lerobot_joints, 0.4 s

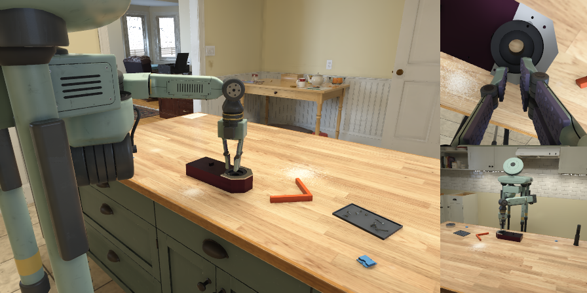R joints -65 102 89 108 79 87 -69, 696 82 853, 1 1 -100, 43 -91 0, 17. Torso joints 618. Base. Camera -4 -515 1222, 69 65 -32, 68 -73 -1
{"j1.pos": -64.7, "j2.pos": 101.9, "j3.pos": 89.4, "j4.pos": 108.4, "j5.pos": 79.1, "j6.pos": 86.7, "j7.pos": -68.8, "grip.pos": 15, "t1.pos": 618.1, "forward.pos": 0.0, "left.pos": 0.0, "turn_left.pos": 0.0}

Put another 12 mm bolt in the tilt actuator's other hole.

{"j1.pos": -57.5, "j2.pos": 104.1, "j3.pos": 86.9, "j4.pos": 109.5, "j5.pos": 81.1, "j6.pos": 85.5, "j7.pos": -64.7, "grip.pos": 34, "t1.pos": 618.0, "forward.pos": 0.0, "left.pos": 0.1, "turn_left.pos": 0.0}
